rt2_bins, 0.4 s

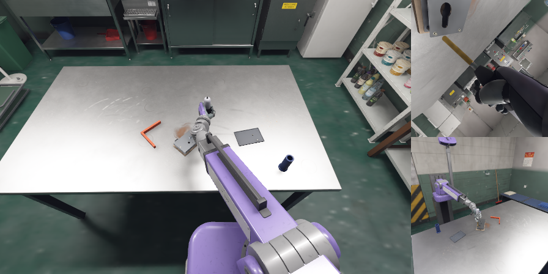R 720 132 173, 66 -74 -10, 72 67 -19, 0, tips 36 65 102, 19 31 74, 5 29 74, -8 26 69, -20 27 69. Base. Head 1 55. Camera 28 173 894, 57 1 -82, 2 -100 0

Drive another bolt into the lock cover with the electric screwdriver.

0 129 107 130 152 128 107 255 128 128 128 128 128 128 128 128 128 128 128 128 127 128 128 128 128 128 128 128
